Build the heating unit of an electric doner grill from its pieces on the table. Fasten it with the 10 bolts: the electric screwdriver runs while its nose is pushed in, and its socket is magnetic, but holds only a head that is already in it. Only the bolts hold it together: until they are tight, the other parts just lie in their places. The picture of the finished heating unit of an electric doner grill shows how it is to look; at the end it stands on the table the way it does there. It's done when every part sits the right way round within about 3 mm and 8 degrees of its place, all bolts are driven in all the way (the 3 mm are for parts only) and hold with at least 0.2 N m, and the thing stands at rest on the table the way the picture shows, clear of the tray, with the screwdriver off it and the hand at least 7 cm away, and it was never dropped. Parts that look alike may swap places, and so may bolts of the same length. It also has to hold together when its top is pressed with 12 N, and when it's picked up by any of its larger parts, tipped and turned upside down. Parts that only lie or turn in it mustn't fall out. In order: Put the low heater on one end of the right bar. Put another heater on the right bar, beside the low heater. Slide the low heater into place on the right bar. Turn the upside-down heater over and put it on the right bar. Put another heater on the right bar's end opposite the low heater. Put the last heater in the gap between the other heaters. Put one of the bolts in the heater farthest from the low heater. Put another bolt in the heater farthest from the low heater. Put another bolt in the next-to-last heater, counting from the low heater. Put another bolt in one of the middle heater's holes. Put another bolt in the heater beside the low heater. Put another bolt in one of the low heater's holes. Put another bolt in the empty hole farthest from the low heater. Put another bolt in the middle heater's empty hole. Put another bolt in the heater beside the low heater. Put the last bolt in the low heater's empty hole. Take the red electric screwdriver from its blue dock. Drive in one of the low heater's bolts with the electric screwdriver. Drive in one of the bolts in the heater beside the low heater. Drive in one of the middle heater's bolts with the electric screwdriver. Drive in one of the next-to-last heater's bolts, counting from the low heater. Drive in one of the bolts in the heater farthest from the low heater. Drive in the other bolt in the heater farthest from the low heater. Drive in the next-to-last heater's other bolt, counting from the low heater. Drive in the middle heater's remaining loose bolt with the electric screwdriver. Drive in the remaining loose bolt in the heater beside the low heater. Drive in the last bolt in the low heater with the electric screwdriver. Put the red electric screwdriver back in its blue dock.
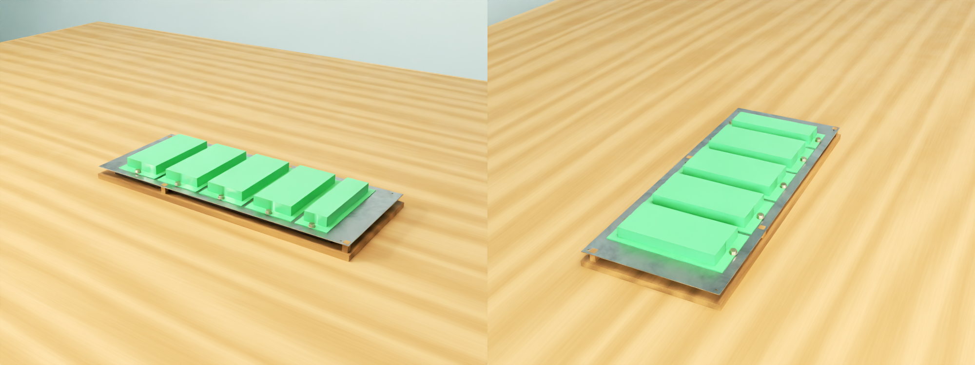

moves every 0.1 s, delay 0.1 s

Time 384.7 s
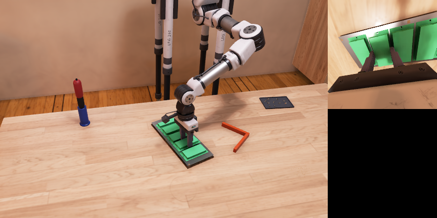C536 R522718485507600495451508587042e586622535

R500501500503500504500
R500502500503500504500
R500502500503500503500
R501502501502500503500
R501502501
